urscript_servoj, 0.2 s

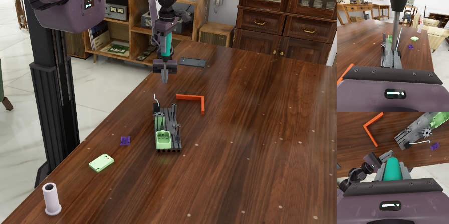R joints 113 -1 -109 92 -70 23 7, 428 71 295, 1 0 -100, -9 -100 0, 36. L joints 49 61 -107 100 19 28 -130, 424 81 139, 34 -92 -21, -94 -35 0, 2. Torso joints 799. Base. Camera 901 -1229 873, -27 79 -54, 93 35 4
servoj([1.9808, -0.0101, -1.8952, 1.6012, -1.2287, 0.3941, 0.1249]) # right
rq_move(171) # right
servoj([0.8593, 1.0575, -1.8675, 1.7483, 0.3308, 0.4841, -2.2632]) # left
rq_move(251) # left
set_torso([0.799])
set_base([0.000, 0.000, 0.0000])

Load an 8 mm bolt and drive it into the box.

servoj([1.9787, -0.0087, -1.8953, 1.6014, -1.2272, 0.3953, 0.1241]) # right
rq_move(194) # right
servoj([0.8513, 1.0577, -1.8650, 1.7451, 0.3443, 0.4964, -2.2613]) # left
rq_move(255) # left
set_base([0.000, 0.000, -0.0002])
